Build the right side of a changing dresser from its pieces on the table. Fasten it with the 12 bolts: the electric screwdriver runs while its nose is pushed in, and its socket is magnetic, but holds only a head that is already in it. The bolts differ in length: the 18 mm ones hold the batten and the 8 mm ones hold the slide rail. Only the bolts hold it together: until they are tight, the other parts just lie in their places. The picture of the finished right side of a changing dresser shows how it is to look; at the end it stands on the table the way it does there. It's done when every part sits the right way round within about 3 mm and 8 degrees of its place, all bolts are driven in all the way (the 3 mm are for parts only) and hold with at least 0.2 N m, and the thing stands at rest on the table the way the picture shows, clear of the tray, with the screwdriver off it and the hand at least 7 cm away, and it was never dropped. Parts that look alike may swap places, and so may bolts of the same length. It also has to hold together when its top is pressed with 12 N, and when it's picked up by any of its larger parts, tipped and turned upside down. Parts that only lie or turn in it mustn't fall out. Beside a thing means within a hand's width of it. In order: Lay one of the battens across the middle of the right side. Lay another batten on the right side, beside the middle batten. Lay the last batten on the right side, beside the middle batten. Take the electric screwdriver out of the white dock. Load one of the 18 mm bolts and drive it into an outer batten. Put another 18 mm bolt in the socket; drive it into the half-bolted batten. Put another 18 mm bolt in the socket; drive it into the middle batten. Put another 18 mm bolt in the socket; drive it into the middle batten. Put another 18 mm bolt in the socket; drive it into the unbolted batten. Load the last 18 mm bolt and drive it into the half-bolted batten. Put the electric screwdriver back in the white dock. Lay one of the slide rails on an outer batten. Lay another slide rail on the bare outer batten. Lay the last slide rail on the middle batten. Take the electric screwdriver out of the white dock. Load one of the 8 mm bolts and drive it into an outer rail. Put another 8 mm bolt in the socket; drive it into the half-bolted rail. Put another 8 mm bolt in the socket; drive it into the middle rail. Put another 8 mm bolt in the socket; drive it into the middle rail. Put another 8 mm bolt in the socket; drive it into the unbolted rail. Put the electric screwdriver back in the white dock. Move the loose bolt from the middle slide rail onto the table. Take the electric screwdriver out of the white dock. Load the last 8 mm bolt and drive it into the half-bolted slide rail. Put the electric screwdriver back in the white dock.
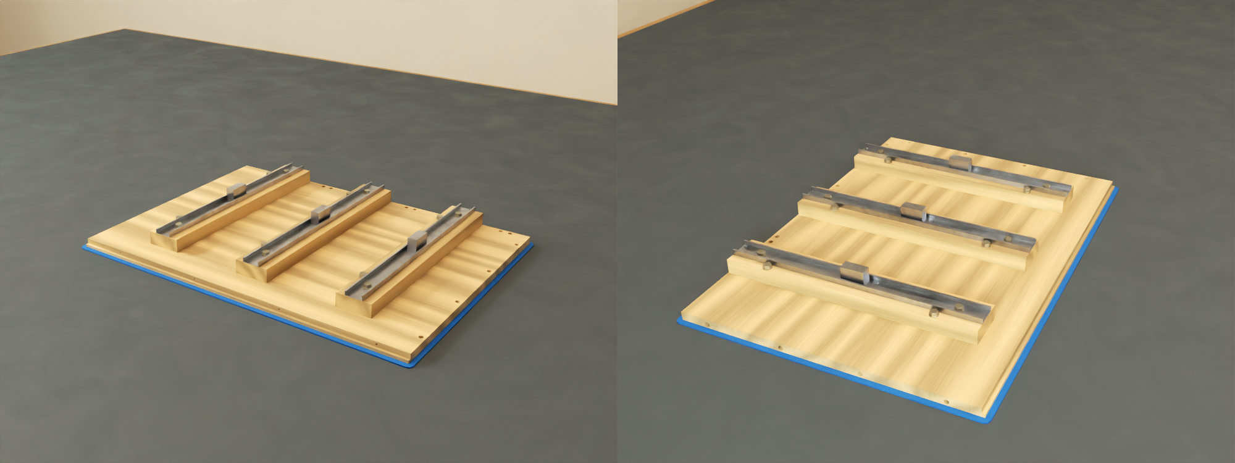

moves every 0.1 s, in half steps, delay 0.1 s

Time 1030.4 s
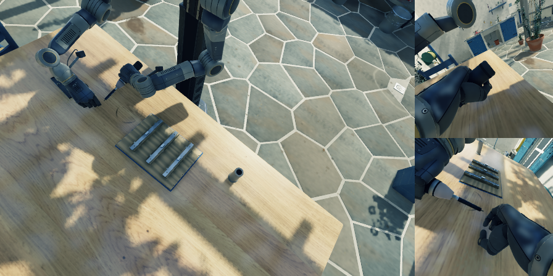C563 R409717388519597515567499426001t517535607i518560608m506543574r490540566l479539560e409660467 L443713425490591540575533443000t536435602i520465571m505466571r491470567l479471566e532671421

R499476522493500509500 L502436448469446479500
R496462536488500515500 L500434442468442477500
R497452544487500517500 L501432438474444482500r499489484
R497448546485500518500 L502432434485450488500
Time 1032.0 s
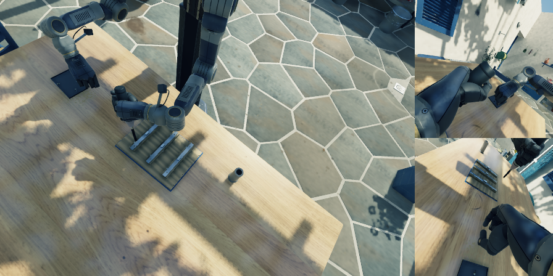C563 R407703400499600500567500426001t517535607i518560608m506543574r490540566l479539560e422668482 L445666362441530574580523555000t536435602i520465571m505466571r491470567l479471566e525671409

L506510445547484524500
L502520459534488517500
L501528474520492510500t498492495
L500528489
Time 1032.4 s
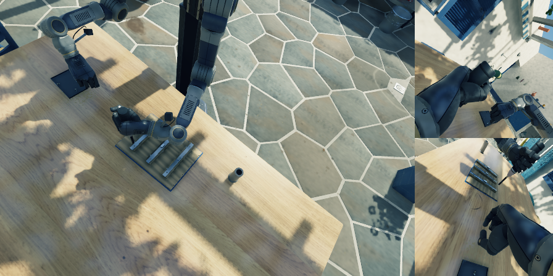C563 R407703400499600500567500426001t517535607i518560608m506543574r490540566l479539560e422668482 L445668350431495572571515569000t536435602i520465571m505466571r491470567l479472566e524671404

L499524498500498500500
L501514502
L503506503
L501500504499500496500
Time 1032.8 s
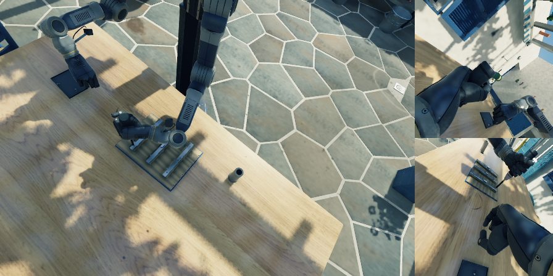C563 R407703400499600500567500426001t517535607i518560608m506543574r490540566l479539560e422668482 L445673349430493571570514570000t536435602i520465571m505466571r491470567l479472566e523671403

L501498502
L501498502
hold
hold
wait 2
